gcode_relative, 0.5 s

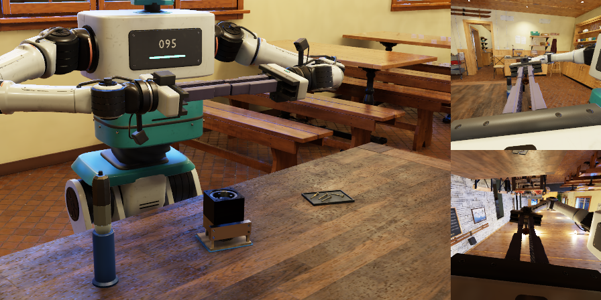R 401 -7 1078, 0 100 1, -99 0 17, 16. L 400 20 1077, 0 -100 0, -99 0 17, 16. Base. Camera 1440 -697 1311, -79 54 -29, 56 83 2

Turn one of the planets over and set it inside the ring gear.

T1 G91 G1 X0.7 Y-4.5 Z-1.9 A-0.5 B-0.3 C0.0 S0.0
T2 G91 G1 X-0.5 Y4.9 Z0.0 A0.0 B0.0 C0.0 S32.1
